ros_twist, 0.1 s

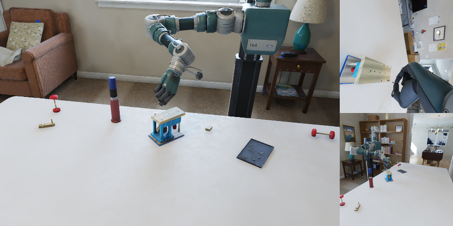R 519 -413 147, 12 -59 -80, 98 20 0, 0, tips 18 40 106, 19 52 108, 7 44 69, -10 41 61, -21 40 56. Base. Camera 1442 -235 662, -85 -12 -51, -15 99 1

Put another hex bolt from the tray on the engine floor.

twist: {linear: {x: 0.000, y: 0.000, z: 0.000}, angular: {x: 0.00, y: 0.00, z: 0.00}}
gripper: {position: 0.000}
thumb: {thumb_x: 0.000, thumb_y: 0.000, thumb_z: 0.000}
index: {index_x: 0.000, index_y: 0.000, index_z: 0.000}
middle: {middle_x: 0.000, middle_y: 0.000, middle_z: 0.000}
ring: {ring_x: 0.000, ring_y: 0.000, ring_z: 0.000}
little: {little_x: 0.000, little_y: 0.000, little_z: 0.000}
cmd_vel: {linear: {x: 0.000, y: 0.000}, angular: {z: 0.00}}
